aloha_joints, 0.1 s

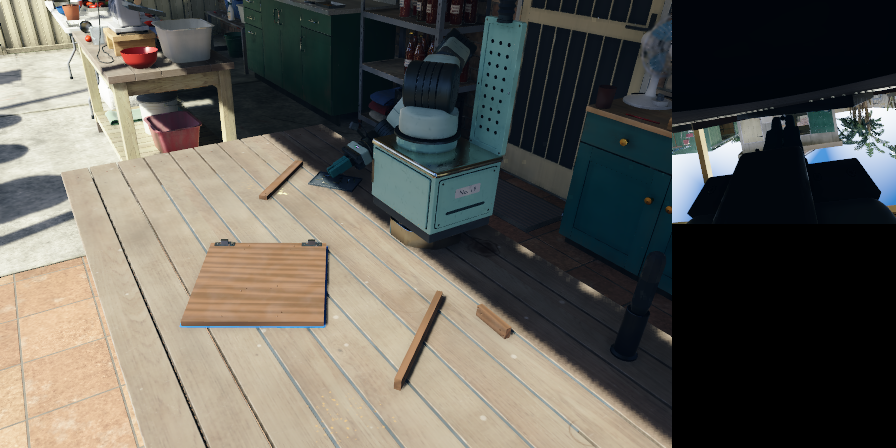R joints 142 84 34 107 28 38 29, 59 -404 29, 91 -2 -41, 2 100 0, 6. Camera 830 963 729, -43 -75 -49, -87 50 0
[2.482, 1.459, 0.601, 1.860, 0.490, 0.667, 0.502, 0.06]

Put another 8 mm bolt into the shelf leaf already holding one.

[2.469, 1.393, 0.635, 1.953, 0.529, 0.600, 0.524, 0.00]
